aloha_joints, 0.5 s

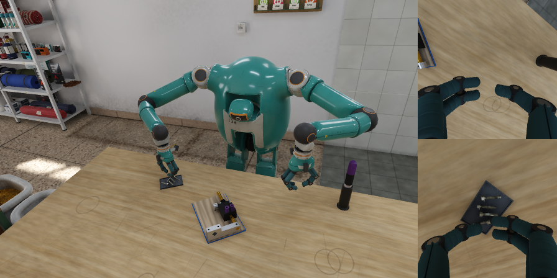R joints 44 66 -44 112 70 -88 -22, 398 -298 61, 1 0 -100, 32 95 0, 14, tips 0 -16 129, 12 15 130, -12 15 130. L joints 55 68 -37 107 81 -100 -15, 439 309 173, 0 0 -100, -50 87 0, 22, tips 0 20 129, 12 -19 131, -12 -19 131. Torso joints 479. Base. Camera 1276 358 906, -77 -37 -53, -38 92 -9
[0.968, 1.187, -0.654, 1.864, 1.415, -1.739, -0.254, 0.18, 0.000, 0.020, 0.129, 0.012, -0.019, 0.131, -0.012, -0.019, 0.131, 0.760, 1.155, -0.765, 1.953, 1.223, -1.530, -0.390, 0.11, 0.000, -0.016, 0.129, 0.012, 0.015, 0.130, -0.012, 0.015, 0.130, 0.479, 0.000, 0.000, 0.000]

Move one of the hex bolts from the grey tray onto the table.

[0.968, 1.187, -0.655, 1.864, 1.415, -1.739, -0.253, 0.17, 0.000, 0.020, 0.129, 0.012, -0.019, 0.130, -0.012, -0.019, 0.131, 0.721, 1.173, -0.767, 1.941, 1.210, -1.491, -0.420, 0.11, 0.000, -0.016, 0.130, 0.012, 0.015, 0.130, -0.012, 0.015, 0.131, 0.479, 0.000, 0.000, 0.000]
